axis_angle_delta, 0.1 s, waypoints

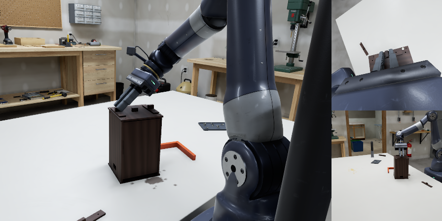R 483 6 217, 23 67 -71, 95 -32 0, 16. Base. Camera -124 472 436, 65 -71 -29, -72 -69 6

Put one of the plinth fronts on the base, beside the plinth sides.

position: 0.1 0.0 1.3; rotation: -0.09 -0.17 -0.98 0.6
base: 0.0 0.1 0.0
